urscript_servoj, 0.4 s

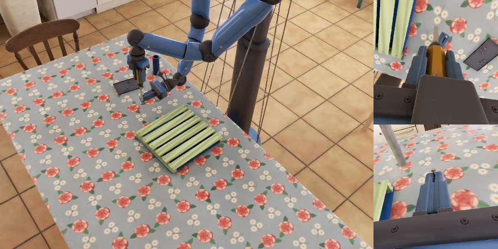R joints -26 -9 58 -129 -42 -36, 473 -147 90, 98 -8 -17, -9 -100 0, 2. L joints -38 30 76 0 -106 53, 499 -109 265, 0 1 -100, 26 -97 -1, 29. Torso joints 826. Base. Camera 1132 1090 1414, -41 -54 -74, -81 59 2
servoj([-0.4608, -0.1527, 1.0051, -2.2553, -0.7322, -0.6260]) # right
rq_move(250) # right
servoj([-0.6609, 0.5310, 1.3201, -0.0047, -1.8581, 0.9245]) # left
rq_move(177) # left
set_torso([0.826])
set_base([0.000, 0.000, 0.0000])

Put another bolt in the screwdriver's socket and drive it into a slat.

servoj([-0.4630, -0.1521, 1.0041, -2.2540, -0.7337, -0.6270]) # right
rq_move(255) # right
servoj([-0.7241, 0.5770, 1.2500, -0.0003, -1.8308, 0.9880]) # left
rq_move(254) # left
set_base([0.000, 0.000, -0.0001])
